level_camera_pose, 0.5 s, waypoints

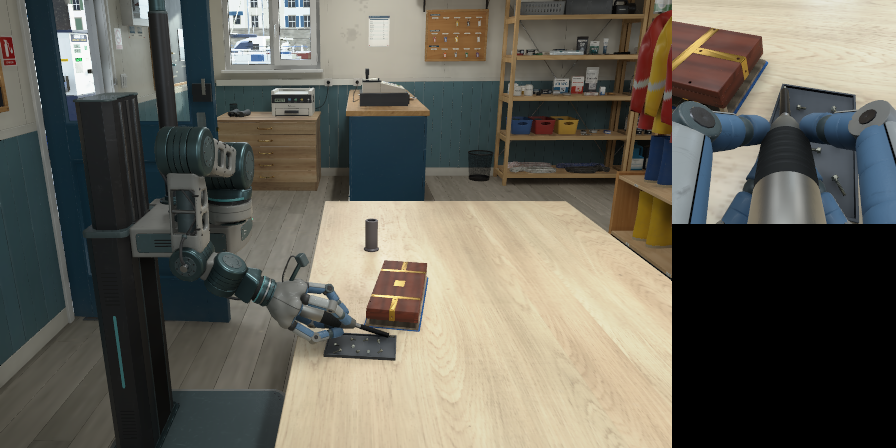R 0 569 1117, 88 47 8, -26 62 -74, 25, tips 0 -27 156, 30 0 157, 0 17 157, -16 0 157. Base. Camera 1374, 0 30 95, 100 1 0
R500642529588547508474562426025t500500500i500500500m500500500r500500500 B500500500

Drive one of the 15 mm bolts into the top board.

R500642530587547512464579451010t500527485i453497464m502465475r533496476
